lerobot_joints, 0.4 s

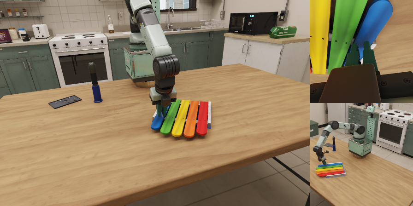R joints 18 69 19 72 -22 62 10, 515 -101 55, -32 2 -95, -6 -100 0, 11. Camera 1168 -337 431, -86 28 -43, 32 95 -4
{"j1.pos": 17.6, "j2.pos": 68.8, "j3.pos": 18.6, "j4.pos": 72.0, "j5.pos": -21.6, "j6.pos": 61.9, "j7.pos": 9.6, "grip.pos": 12}

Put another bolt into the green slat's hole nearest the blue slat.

{"j1.pos": 25.4, "j2.pos": 65.0, "j3.pos": 19.8, "j4.pos": 76.9, "j5.pos": -26.8, "j6.pos": 57.4, "j7.pos": 0.6, "grip.pos": 12}
